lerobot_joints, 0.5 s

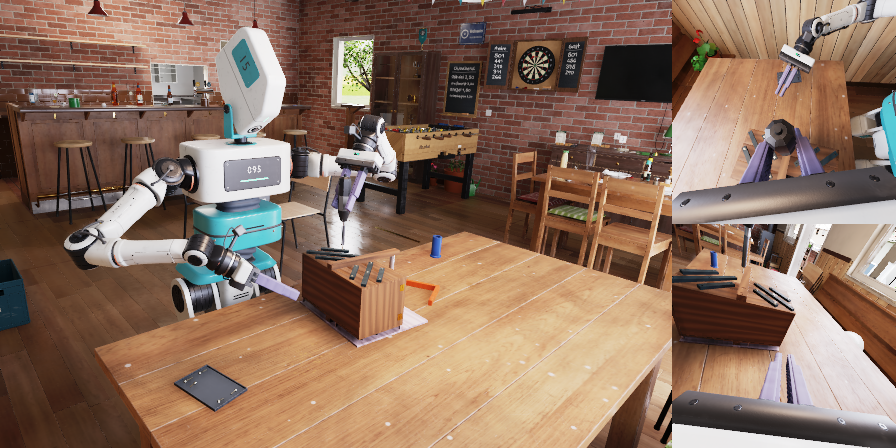R joints 37 57 -45 112 -88 42 -46, 510 -110 934, 41 76 -50, 91 -34 22, 9. L joints 86 48 -53 108 -74 89 169, 444 108 1122, 16 -55 -82, -96 -26 -1, 34. Torso joints 346. Base. Camera 1385 -744 1457, -72 63 -30, 65 76 4
{"right_j1.pos": 37.2, "right_j2.pos": 57.3, "right_j3.pos": -44.6, "right_j4.pos": 111.5, "right_j5.pos": -88.2, "right_j6.pos": 41.9, "right_j7.pos": -45.6, "right_grip.pos": 7, "left_j1.pos": 86.0, "left_j2.pos": 47.9, "left_j3.pos": -52.7, "left_j4.pos": 108.3, "left_j5.pos": -74.1, "left_j6.pos": 89.0, "left_j7.pos": 169.5, "left_grip.pos": 27, "t1.pos": 345.9, "forward.pos": 0.0, "left.pos": 0.0, "turn_left.pos": 0.0}

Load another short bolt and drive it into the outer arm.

{"right_j1.pos": 48.8, "right_j2.pos": 56.8, "right_j3.pos": -51.2, "right_j4.pos": 101.9, "right_j5.pos": -97.2, "right_j6.pos": 63.2, "right_j7.pos": -54.3, "right_grip.pos": 8, "left_j1.pos": 80.3, "left_j2.pos": 56.4, "left_j3.pos": -51.1, "left_j4.pos": 115.7, "left_j5.pos": -72.5, "left_j6.pos": 86.3, "left_j7.pos": 167.1, "left_grip.pos": 19, "t1.pos": 346.0, "forward.pos": 0.0, "left.pos": 0.0, "turn_left.pos": 0.0}
